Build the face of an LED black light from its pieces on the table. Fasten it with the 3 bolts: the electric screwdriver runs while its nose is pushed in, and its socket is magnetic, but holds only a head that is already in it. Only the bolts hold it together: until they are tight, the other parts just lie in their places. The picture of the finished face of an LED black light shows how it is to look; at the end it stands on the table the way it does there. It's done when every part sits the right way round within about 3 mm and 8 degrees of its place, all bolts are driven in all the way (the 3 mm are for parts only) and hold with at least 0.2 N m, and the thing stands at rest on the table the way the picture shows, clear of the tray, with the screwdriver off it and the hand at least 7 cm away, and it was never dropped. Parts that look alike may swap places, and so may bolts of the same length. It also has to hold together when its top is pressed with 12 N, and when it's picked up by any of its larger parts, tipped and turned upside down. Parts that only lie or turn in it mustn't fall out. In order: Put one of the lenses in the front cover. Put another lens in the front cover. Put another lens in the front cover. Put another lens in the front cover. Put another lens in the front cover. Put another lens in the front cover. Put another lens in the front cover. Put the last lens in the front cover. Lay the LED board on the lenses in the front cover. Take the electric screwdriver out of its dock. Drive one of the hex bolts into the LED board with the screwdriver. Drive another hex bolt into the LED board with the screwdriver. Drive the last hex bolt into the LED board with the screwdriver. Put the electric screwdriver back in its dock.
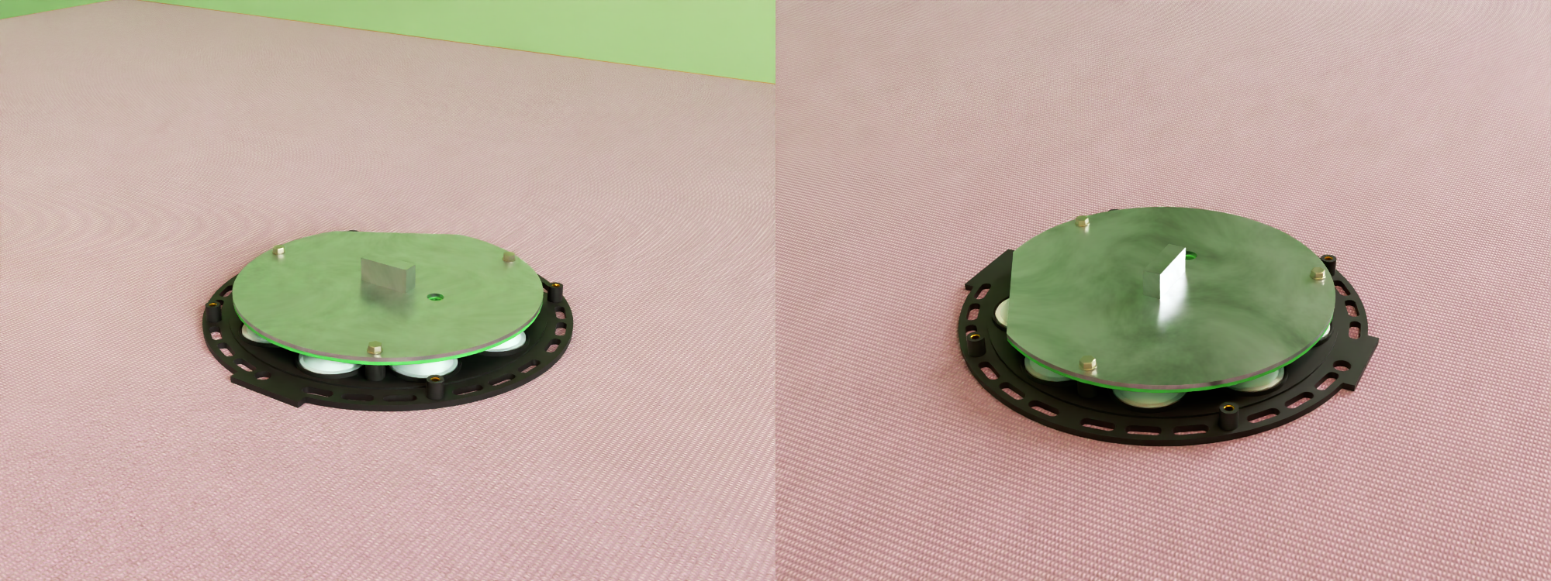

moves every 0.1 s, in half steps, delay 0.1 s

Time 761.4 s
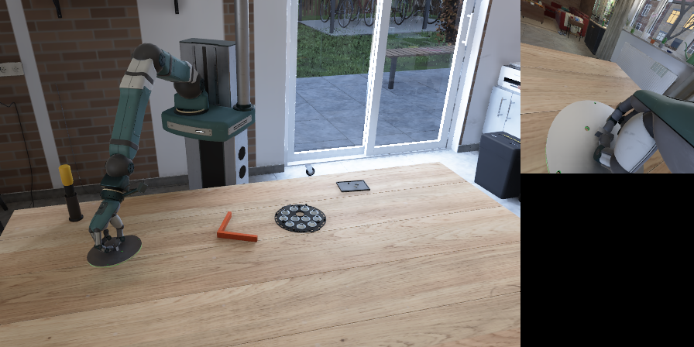C526 R402681492523595480447495415000t518535607i520554608m507545564e415570589

R607498508501484498500
R606498512498484499500
R606500516498484499500
R609498520499484497500
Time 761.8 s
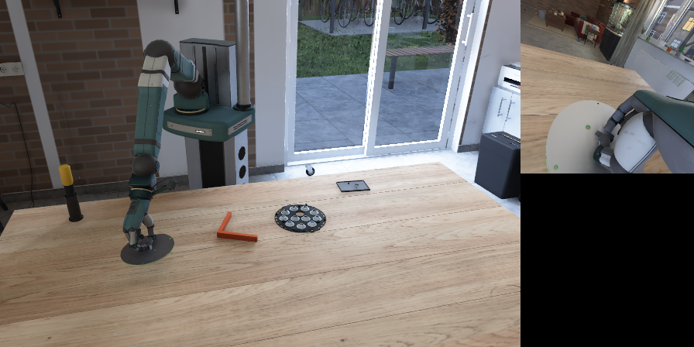C526 R424681494526595483458495409000t518535607i519554608m507545564e425567589

R608498522499484497500
R605498525500482500500
R603498528500482500500
R602498532499484497500
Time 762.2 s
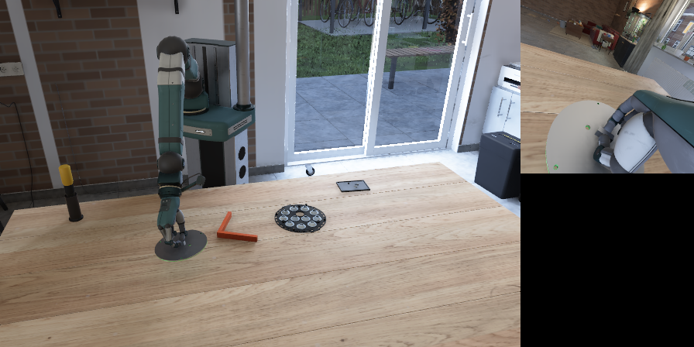C526 R444680498528595485468495405000t518535607i519554608m507545564e432565591

R600498536499484497500i501496498
R600498540500482500500
R600498546500482500500
R596496549499482497500
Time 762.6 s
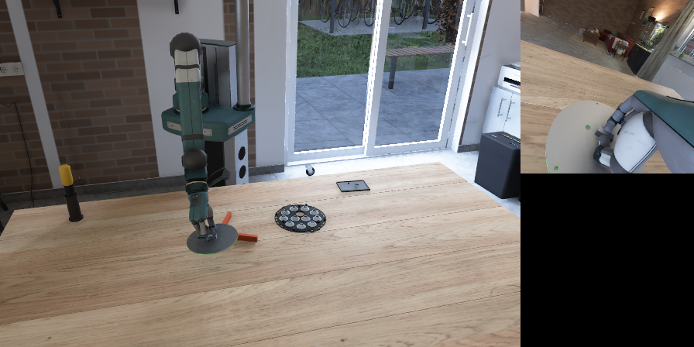C526 R466680506530595489481495402000t518535607i519554608m507545564e442563593

R595496553499484497500
R593498557501482498500
R593500558501482498500
R591500562501482498500
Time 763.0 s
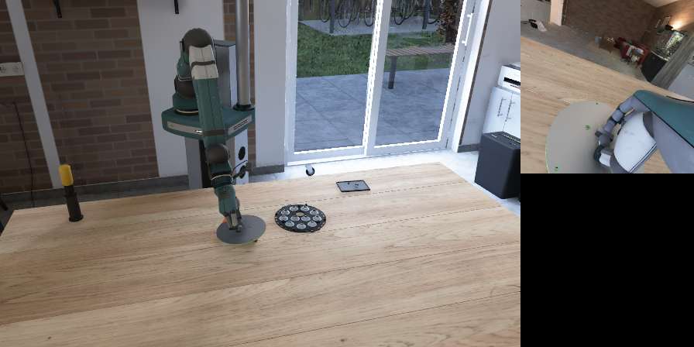C526 R486680517533594492494494400000t518535607i519554608m507545564e451560597

R588500565499482497500
R584502568499482497500t500504498
R581502571501482498500
R578500572501482498500
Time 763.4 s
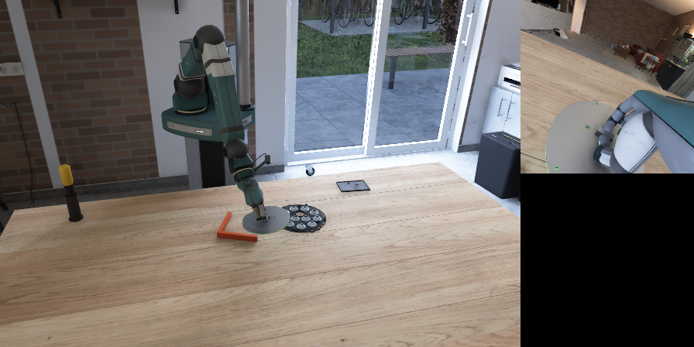C526 R504680531535594496507493400000t518535607i519554608m507545564e460559602

R577496576501480498500
R575496579501480498500
R569500583501480498500
R566506586499480497500
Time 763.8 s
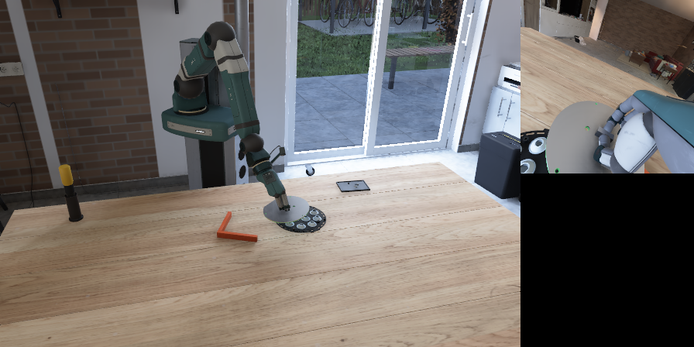C526 R522680549535594502523493403000t518535607i519554608m507545564e469557610

R555520580501482498500
R537544561501488498500
R523556538501494498500
R512548518
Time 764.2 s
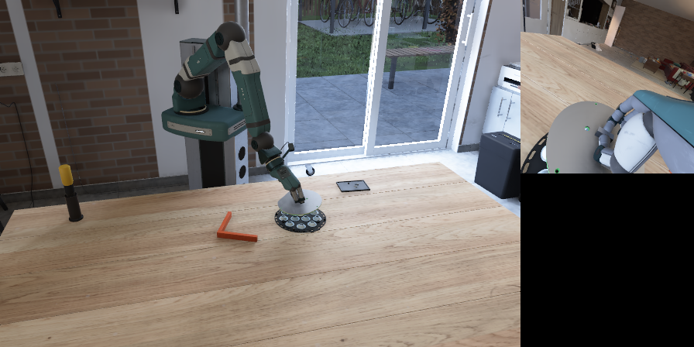C526 R531687564536593505533493406000t518535607i519554608m507545564e477562612

R506530507500498500500
R501514503
hold
R500498500
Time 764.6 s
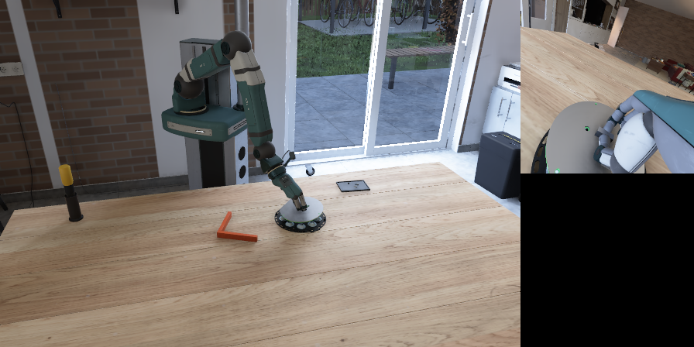C526 R533693565536593506534493406000t518535607i519554608m507545564e479565611

hold
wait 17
R499502502499498502500
R499508502497494503500
R500510500496492505500
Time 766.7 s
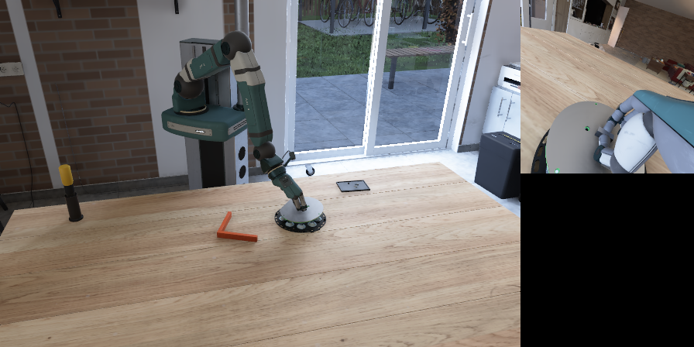C526 R533693565535594506535493407000t518535607i519554608m507545564e479566610

R498510499495492507500
R497510501498494506500
R497508501498496506500
R499504502498496504500
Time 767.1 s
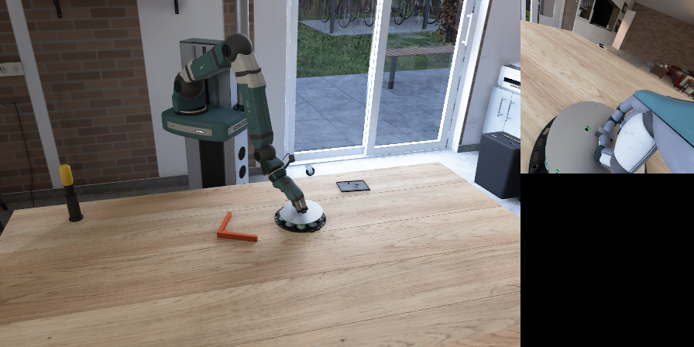C526 R532695565531595505540492409000t518535607i519554608m507545564e480567610

hold
R500502500
R500504500
R500506500
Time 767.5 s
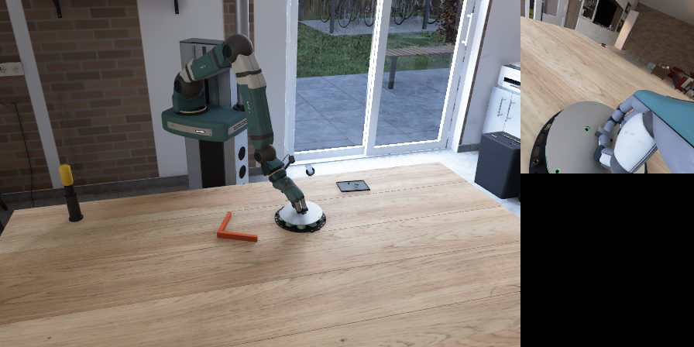C526 R532696565529595505542492409000t518535607i519554608m507545564e480567610

R500506500
R500506500
R500504500
hold
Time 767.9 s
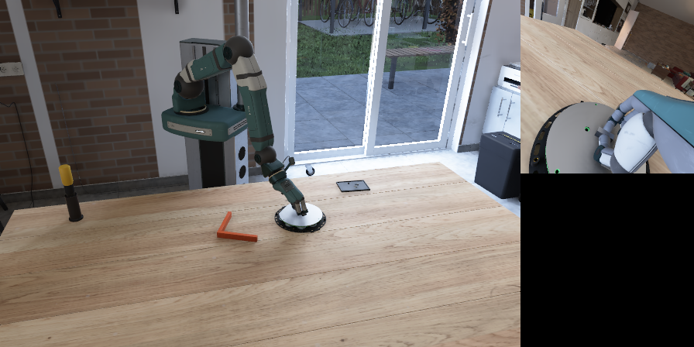C526 R532698565529595505542492409000t518535607i519554608m507545564e481569609

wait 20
R499502502t500503499i500497499
Rt500501500i500499500
Rt500498500i500502500
Rt500495501i500504500
R500500500t500493500i499509500m500500501
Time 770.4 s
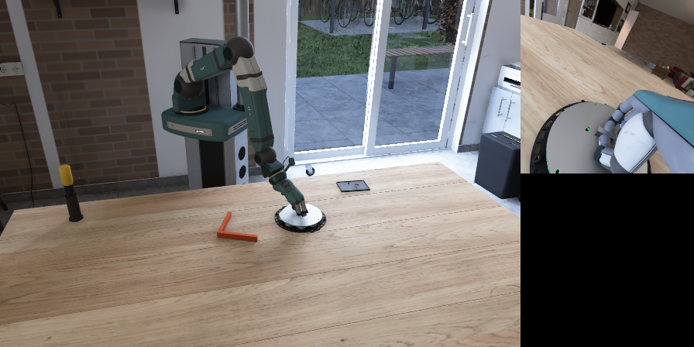C526 R532698565529595505542492409000t518535607i519555608m507545564e481569609

Rt500492500i499511500m500499505
Rt500492500m500500506
Rt499494500m500500506
Ri499501500m500500505
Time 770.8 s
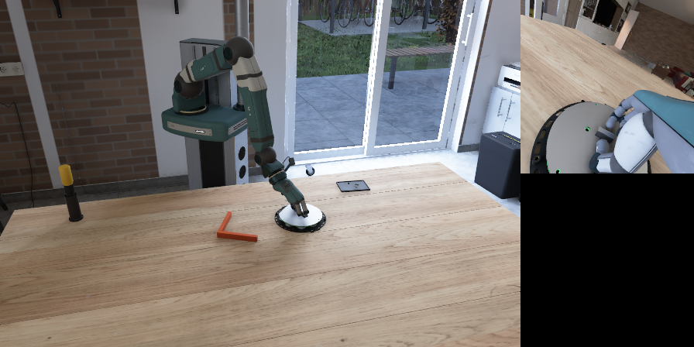C526 R532698565529595505542492409015t518525606i518566608m507544570e481569609

Rm499499504
hold
R498498499
R498496499t499500500
R500494500t500502500
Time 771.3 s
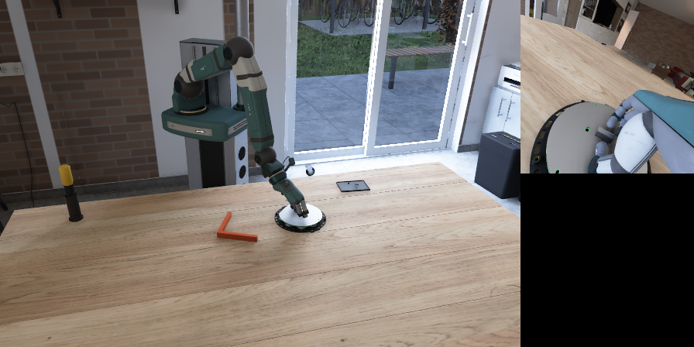C526 R532698565529595505542492409016t517524606i517567608m506543574e481569609

R500494500t500503500
R500496500
hold
hold
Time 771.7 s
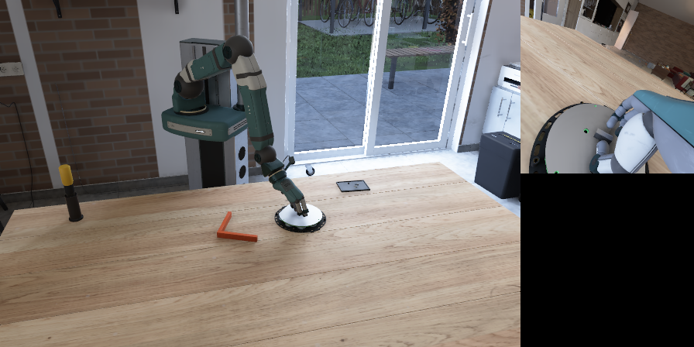C526 R532697565529595505542492409013t517527606i517567608m506543574e480568610

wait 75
R500498500
R500494500
R498488499
R497480501
R499474502
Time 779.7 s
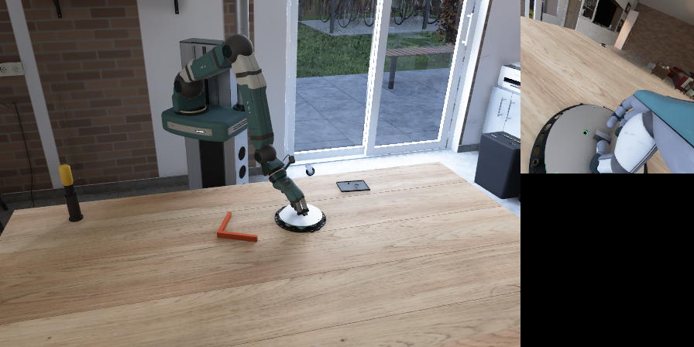C526 R532695565529595505542492409013t517527606i517567608m506543574e479566610

R500468500
R501464498
R500464500
R502472501
